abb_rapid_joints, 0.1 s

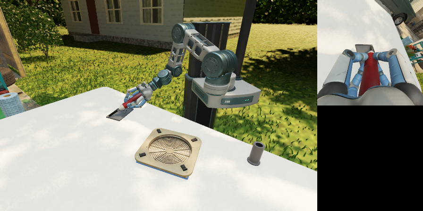R joints 39 116 58 114 -58 -8 20, -27 -517 71, 16 -85 -50, -99 -14 -7, 27, tips 0 -21 156, 24 0 156, 0 25 156, -23 0 157. Torso joints 585. Base. Camera 879 -498 523, -87 15 -47, 17 98 0
MoveAbsJ [38.7,115.9,57.8,113.6,-57.8,-8.4,19.8], vmax, fine, tool0;
g_MoveTo 27.0;
Set_thumb [0.0,-20.6,156.1];
Set_index [23.8,0.0,156.1];
Set_middle [0.0,25.4,156.0];
Set_ring [-22.9,0.0,157.2];
Set_torso [585.2];
Set_base [0.0,0.0,0.0];

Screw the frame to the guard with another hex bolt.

MoveAbsJ [31.5,121.2,58.7,108.7,-56.4,-8.4,-3.7], vmax, fine, tool0;
g_MoveTo 12.2;
Set_thumb [1.0,-0.5,145.2];
Set_index [-15.9,0.0,127.3];
Set_middle [4.0,-12.5,130.1];
Set_ring [14.3,0.0,133.1];
Set_base [0.0,-0.1,0.0];
